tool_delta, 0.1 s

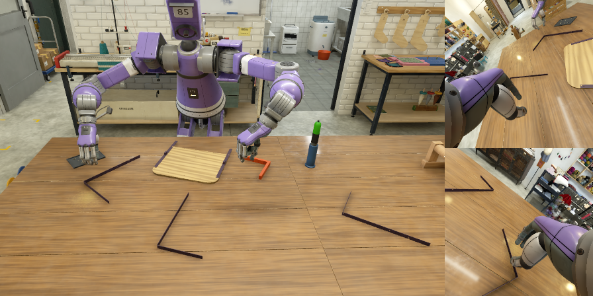R -492 660 1034, 3 100 -1, 12 -2 -99, 30, tips 15 25 125, 21 69 125, 4 70 126, -12 70 121. L 96 571 914, 0 100 0, 93 0 36, 10, tips 15 -29 124, 16 -64 126, 7 -43 74, -10 -41 66. Base. Camera 1547, 1 50 86, 100 -2 0

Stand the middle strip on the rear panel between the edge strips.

R499513502500500520501t500500500i500500500m500500500r500501500 L500500500500500500501t500500500i500500500m500500500r500500500 B500500500
